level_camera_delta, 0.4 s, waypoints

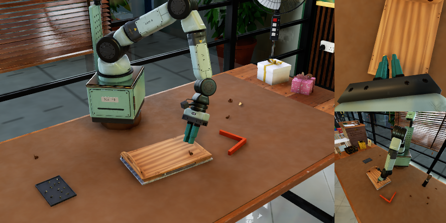R 70 800 1337, -31 86 -40, -80 -1 60, 13. Camera 875, -1 45 89, 100 2 0

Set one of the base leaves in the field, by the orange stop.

R497498507527457486500
